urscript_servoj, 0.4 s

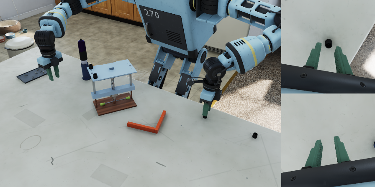R joints 98 35 -88 68 81 -79 -62, 601 -280 61, 0 0 -100, -100 -8 0, 27. L joints 104 87 -113 123 71 -64 -38, 320 426 39, 0 -1 -100, -98 -20 0, 30. Torso joints 436. Base. Camera 1160 797 762, -61 -54 -58, -66 75 -1
servoj([1.7090, 0.6151, -1.5391, 1.1820, 1.4137, -1.3748, -1.0743]) # right
rq_move(193) # right
servoj([1.8132, 1.5230, -1.9672, 2.1547, 1.2333, -1.1113, -0.6600]) # left
rq_move(185) # left
set_torso([0.436])
set_base([0.000, 0.000, 0.0000])

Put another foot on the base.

servoj([1.7638, 1.4786, -1.9887, 2.1172, 1.1919, -1.0478, -0.6277]) # left
